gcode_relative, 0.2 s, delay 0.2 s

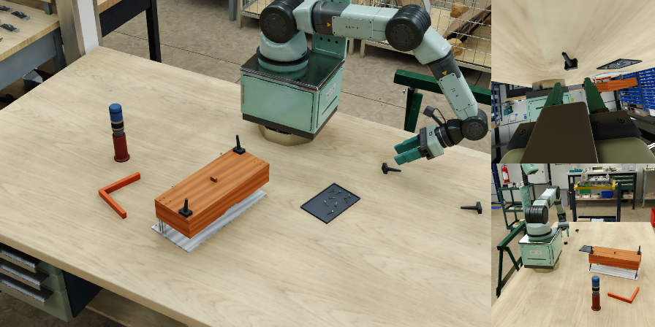R 57 380 68, 26 -78 -57, 95 31 0, 44. Camera 1664 733 1239, -70 -38 -61, -47 88 0

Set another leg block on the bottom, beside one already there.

G91 G1 X-0.4 Y-0.1 Z-0.1 A-0.6 B0.2 C0.1 S43.8
